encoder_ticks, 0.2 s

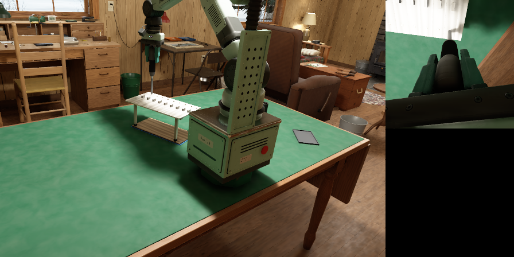R joints 2 38 7 79 -5 63 59, 561 -2 1069, 0 0 -100, 79 61 0, 34. Camera -661 738 1392, 69 -58 -42, -61 -79 8
2065,2483,2129,2943,1992,2767,2720,34

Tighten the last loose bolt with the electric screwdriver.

2066,2486,2129,2946,1992,2762,2720,0
